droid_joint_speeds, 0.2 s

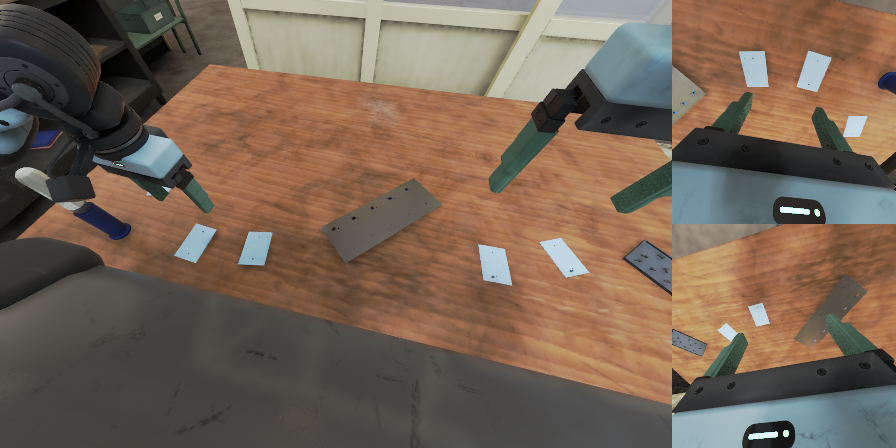R joints 129 40 -63 118 -68 115 -96, 395 -176 1074, 0 0 -100, 0 100 0, 110. L joints 127 77 -85 134 -83 95 -126, 373 329 941, 5 -1 -100, 6 100 -1, 84. Torso joints 361. Base. Camera 197 15 1247, 51 12 -85, 22 -97 0

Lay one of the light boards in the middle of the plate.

[0.00, 0.00, 0.00, 0.00, 0.00, 0.00, -0.01, 0.00, -0.40, 0.58, -0.18, 0.02, -0.50, -0.40, -0.68, 0.24, -0.001, 0.000, 0.000, 0.00]
